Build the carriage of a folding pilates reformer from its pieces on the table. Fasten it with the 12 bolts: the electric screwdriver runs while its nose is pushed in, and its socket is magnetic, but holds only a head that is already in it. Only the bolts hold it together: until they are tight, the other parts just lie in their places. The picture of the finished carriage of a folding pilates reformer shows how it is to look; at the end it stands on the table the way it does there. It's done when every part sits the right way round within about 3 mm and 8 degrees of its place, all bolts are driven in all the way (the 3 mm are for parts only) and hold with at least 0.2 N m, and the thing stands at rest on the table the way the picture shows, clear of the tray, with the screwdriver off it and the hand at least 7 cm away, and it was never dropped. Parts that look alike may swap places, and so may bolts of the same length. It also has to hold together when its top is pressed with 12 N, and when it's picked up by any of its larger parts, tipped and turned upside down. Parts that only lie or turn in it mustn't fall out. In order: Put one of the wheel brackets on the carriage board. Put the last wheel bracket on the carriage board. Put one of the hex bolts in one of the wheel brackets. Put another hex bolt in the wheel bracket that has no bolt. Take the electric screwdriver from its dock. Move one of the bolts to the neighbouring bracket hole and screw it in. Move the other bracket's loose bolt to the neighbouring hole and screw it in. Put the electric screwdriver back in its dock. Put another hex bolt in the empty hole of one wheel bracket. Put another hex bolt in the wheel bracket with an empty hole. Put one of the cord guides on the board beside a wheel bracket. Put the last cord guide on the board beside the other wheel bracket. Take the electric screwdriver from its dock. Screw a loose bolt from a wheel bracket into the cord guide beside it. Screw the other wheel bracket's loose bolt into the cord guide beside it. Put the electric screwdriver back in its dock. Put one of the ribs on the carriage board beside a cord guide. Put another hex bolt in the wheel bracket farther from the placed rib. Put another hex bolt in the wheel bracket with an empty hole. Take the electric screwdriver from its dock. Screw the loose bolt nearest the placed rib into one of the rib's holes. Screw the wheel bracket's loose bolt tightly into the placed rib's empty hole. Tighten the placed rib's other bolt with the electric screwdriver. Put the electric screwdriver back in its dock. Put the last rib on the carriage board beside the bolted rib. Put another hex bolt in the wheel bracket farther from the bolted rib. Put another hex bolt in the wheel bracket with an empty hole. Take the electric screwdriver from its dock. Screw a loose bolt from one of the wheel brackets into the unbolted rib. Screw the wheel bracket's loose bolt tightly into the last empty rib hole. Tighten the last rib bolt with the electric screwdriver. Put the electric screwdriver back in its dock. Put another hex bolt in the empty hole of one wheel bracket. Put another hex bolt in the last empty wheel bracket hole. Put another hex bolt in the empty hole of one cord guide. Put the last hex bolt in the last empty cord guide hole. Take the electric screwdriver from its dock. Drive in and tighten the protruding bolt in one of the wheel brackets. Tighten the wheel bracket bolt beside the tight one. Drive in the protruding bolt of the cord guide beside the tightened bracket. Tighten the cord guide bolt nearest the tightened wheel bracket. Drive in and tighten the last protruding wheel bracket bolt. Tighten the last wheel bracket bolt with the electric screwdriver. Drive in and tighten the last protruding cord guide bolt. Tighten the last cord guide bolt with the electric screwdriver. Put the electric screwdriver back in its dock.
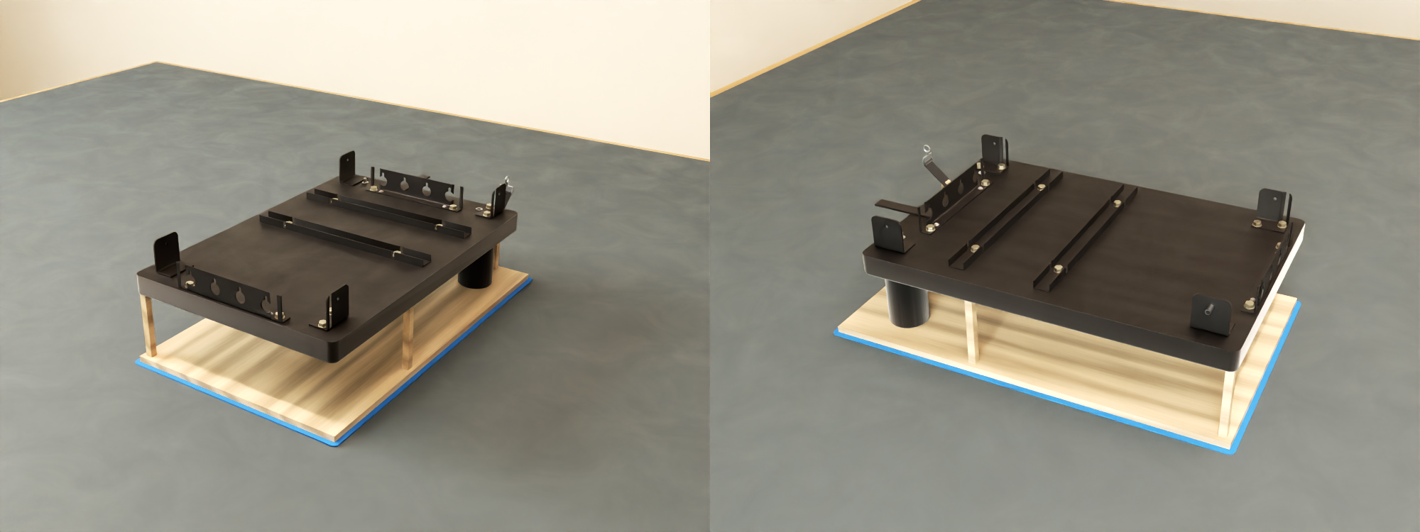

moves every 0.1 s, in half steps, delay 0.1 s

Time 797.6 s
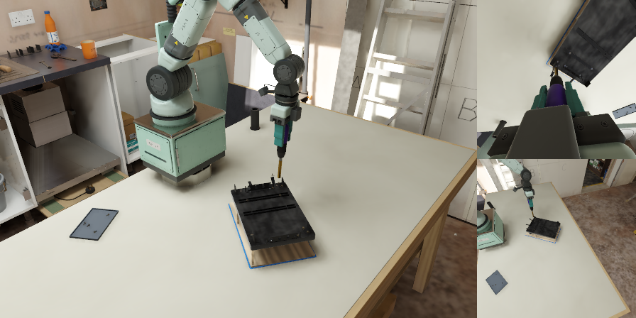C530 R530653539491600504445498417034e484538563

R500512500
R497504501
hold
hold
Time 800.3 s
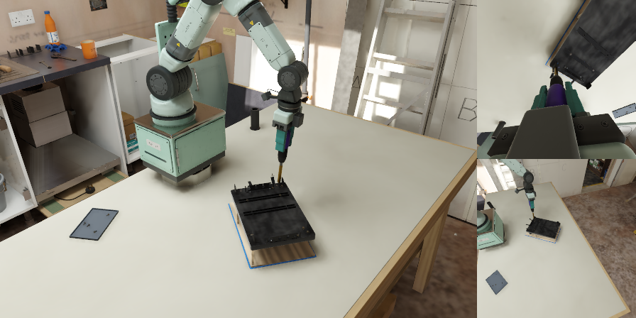C530 R530656538491599504445498417034e485539562

R500502500
hold
hold
R500500500
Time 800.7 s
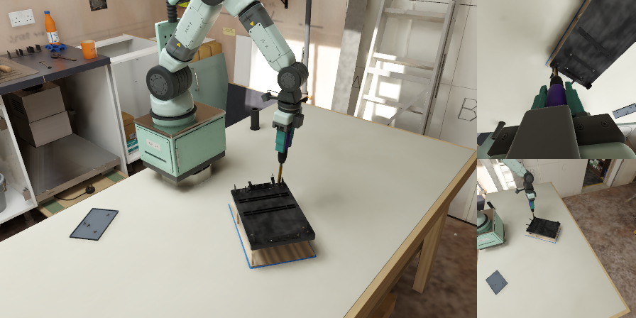C530 R530656538491599504445498417034e485539562

hold
hold
hold
hold
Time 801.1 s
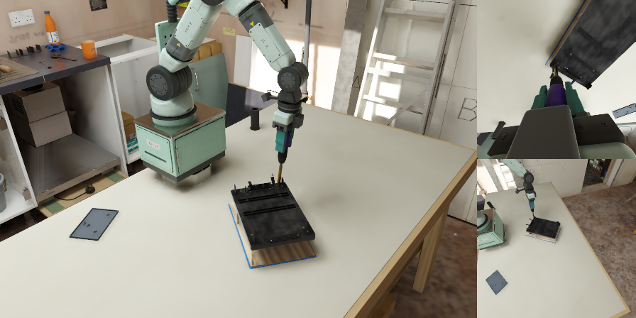C530 R530656538491599504445498417034e485539562

hold
hold
hold
R500500500500494500500
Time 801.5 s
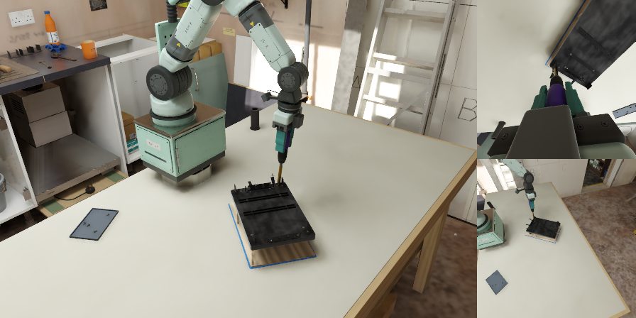C530 R530656538491599504445498417034e485539562

R500500500501480498500
R500500500504466498500
R500500500504460498500
R500500500504460498500
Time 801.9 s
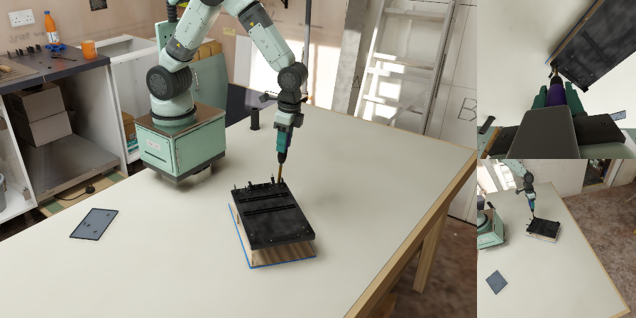C530 R530657538490599504466501406034e484540561

R500500500504460498500
R500500500504460498500
R502500501504458498500
R500500500504460498500
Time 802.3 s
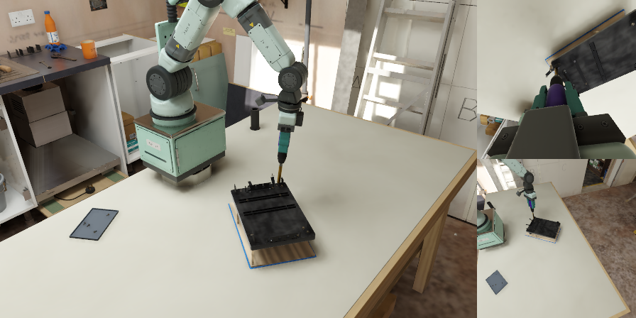C530 R530657538490599504492503400034e483540559

R500500500502460497500
R500500500504460498500
R502500501504460498500
R500500500504464498500
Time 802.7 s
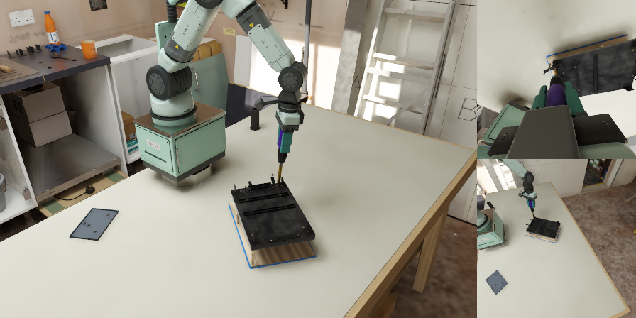C530 R530657538490599503524506403034e482540557

R500502500
R500502500501494498500
hold
hold
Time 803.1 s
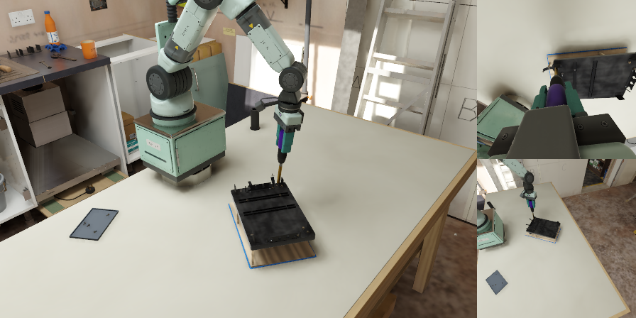C530 R529657538490599503530506405034e482540556

hold
hold
hold
hold
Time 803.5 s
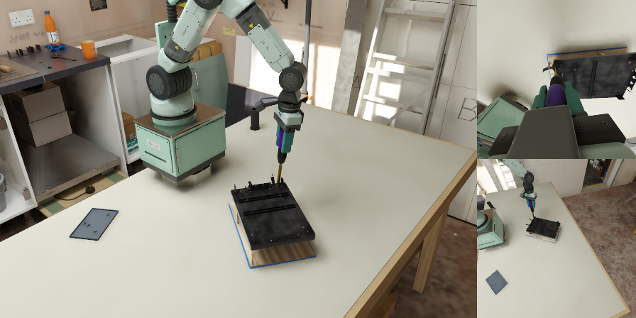C530 R529657538490599503529506405034e482540556

hold
hold
hold
R502500501501488498500
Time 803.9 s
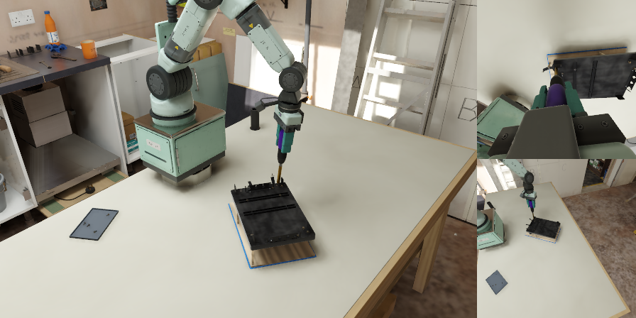C530 R529657538490599503529506405034e482540556

R502500501502472497500
R500500500504464498500
R500500500504460498500
R500500500504460498500
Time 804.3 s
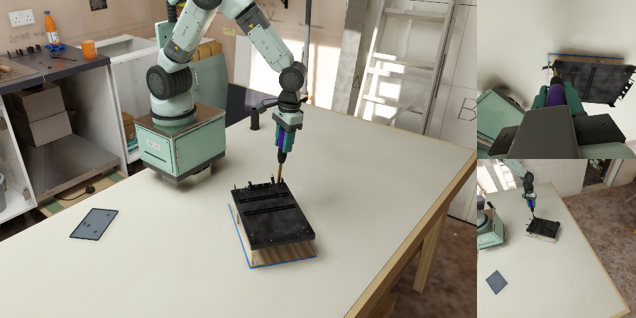C530 R530657538490599503551508414034e481540555

R500500500505460496500
R500500500505458496500
R502500501504460498500
R502500501504460498500
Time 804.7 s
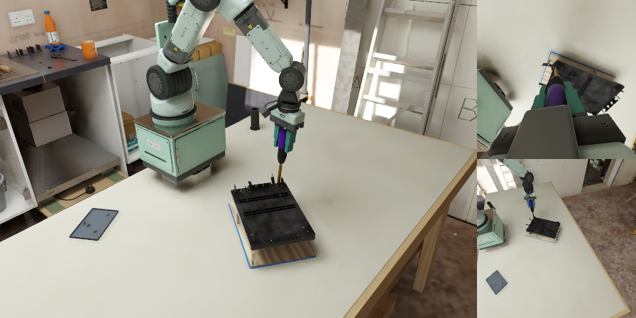C530 R530657538490600503574509433034e480540552

R500500500504462498500
R500500500504472498500
R500502500
hold
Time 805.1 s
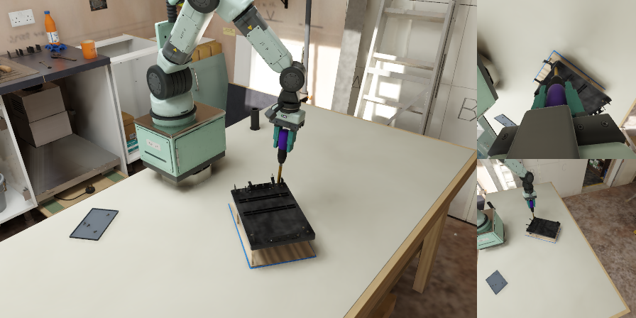C530 R530657538491600503585509449034e479541551

R502502501501500498500
hold
hold
R501502503501500498500
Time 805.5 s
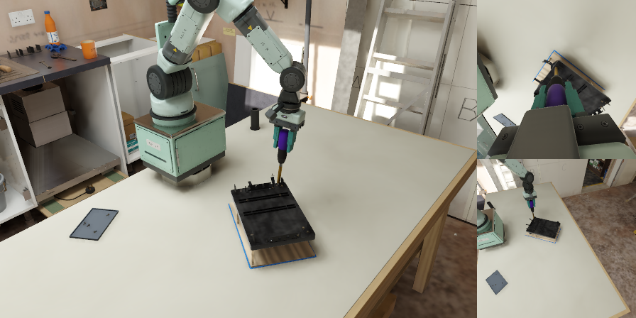C530 R530657538490600503586510449034e479541551

hold
hold
hold
hold
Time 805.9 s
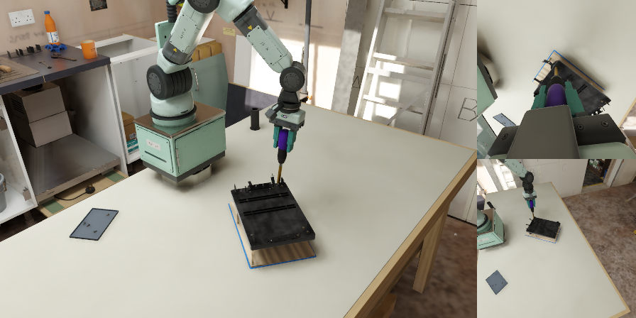C530 R530657538490600502586509449034e479541551

hold
hold
hold
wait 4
R502498501
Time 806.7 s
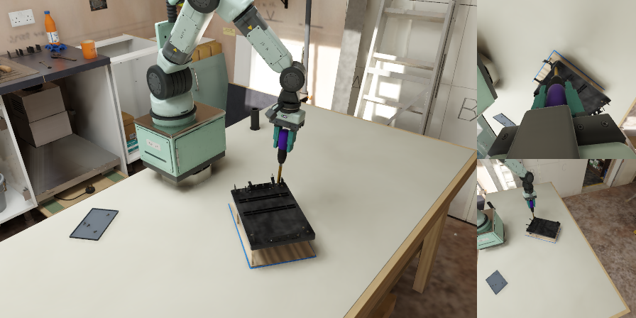C530 R530657538490600502586509449034e479541551

R500492500
R498480499500510500500
R494468499497522501500
R495468497495546501500
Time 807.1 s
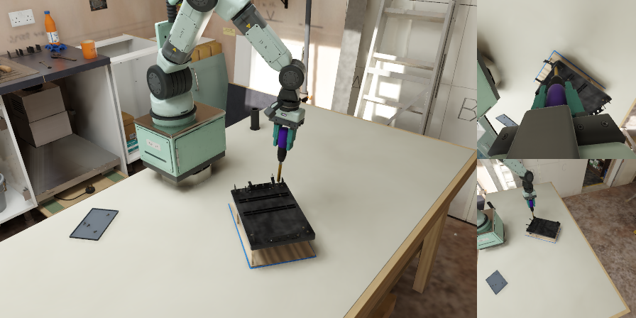C530 R529653538491600503582509443034e477539552

R497476498494570503500
R500480500494584503500
R503484499494586503500
R505484499493588505500
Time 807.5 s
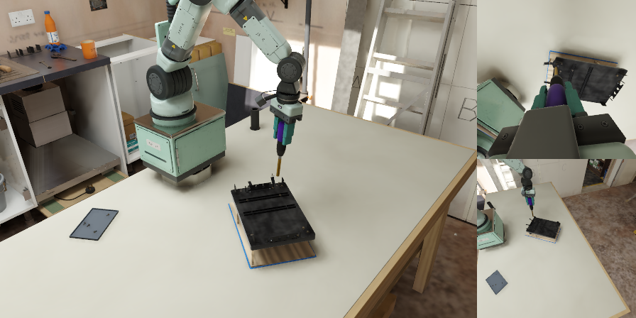C530 R529649538491600503531506405034e476537557

R505486499493588505500
R507486499491588504500
R507488499492588502500
R506496501494580503500
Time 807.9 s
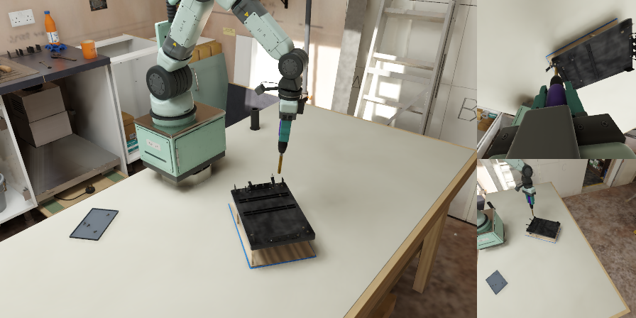C530 R530646538491600503469501405034e478536562

R503508499495570504500
R500512500496546502500
hold
R500500500
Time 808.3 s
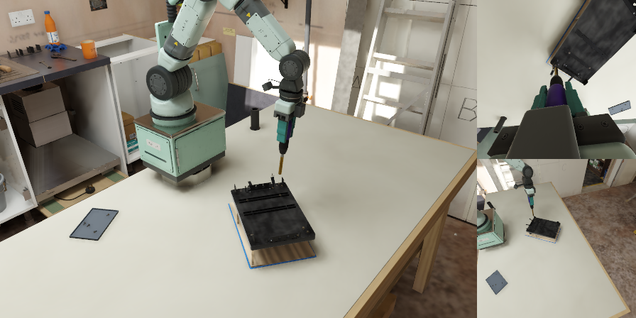C530 R530648538491600504445498417034e480537563

R500498500500500500500
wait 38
R501500503497500501500
R506510517485500505500
R510522535474498508500
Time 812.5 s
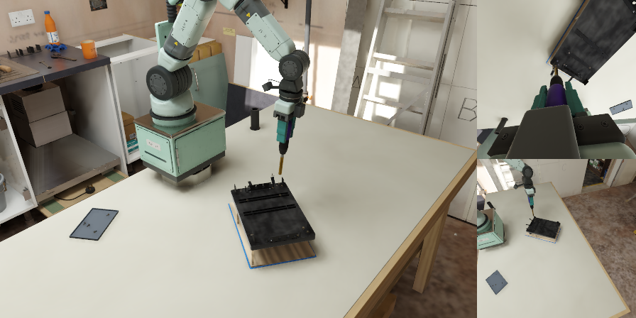C530 R531649539490599500445494417034e481537565

R511532545468496512500
R510534543469496510500
R506528526480498507500
R501520507
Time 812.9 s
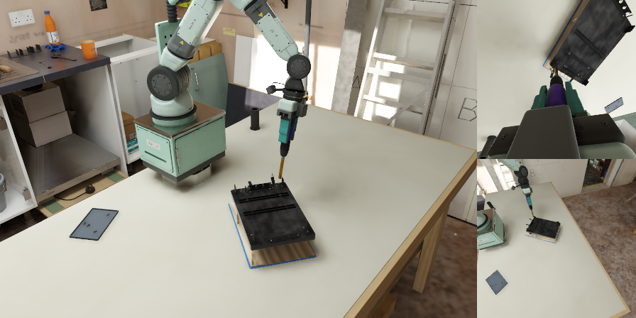C530 R533655547484597481448475418034e489539575

R499510497
hold
R499498502
hold
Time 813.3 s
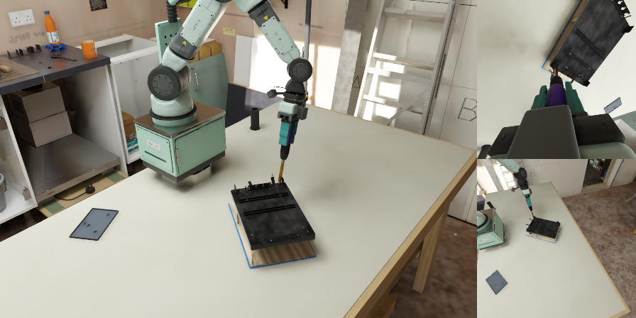C530 R533657547483597480448474419034e490540575

hold
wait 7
R501500498
R501502498
hold
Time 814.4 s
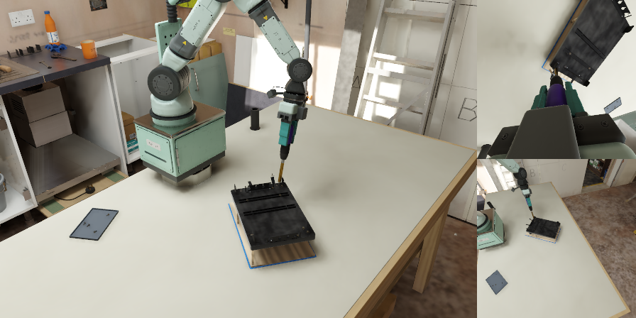C530 R533657547483597480448474419034e490540575

R498500499
R498502499
hold
hold
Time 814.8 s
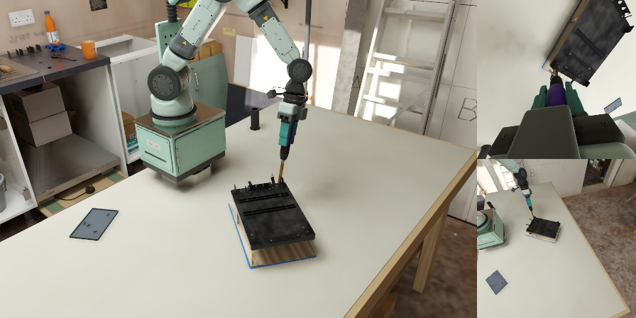C530 R533657547483597480448474419034e490540575

hold
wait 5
R500500500
R500500500501494503500
R500500500504478505500
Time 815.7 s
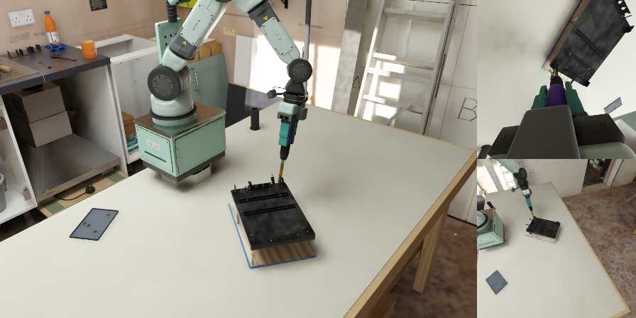C530 R532658547483596480451474417034e491540575

R500500500505466507500
R500498500507462508500
R500498500507460508500
R500498500508460507500
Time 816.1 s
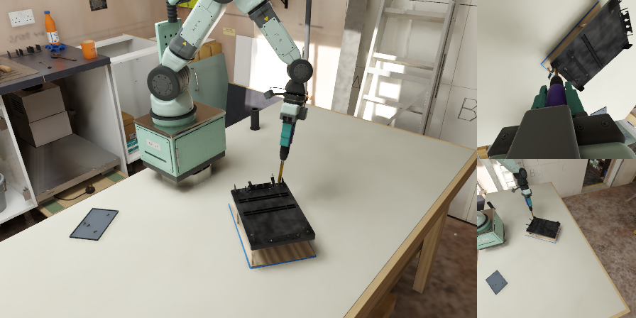C530 R532658547483596480474476407034e490540573

R502498501508460507500
R500498500507462508500
R500500500505462507500
R500500500505462507500
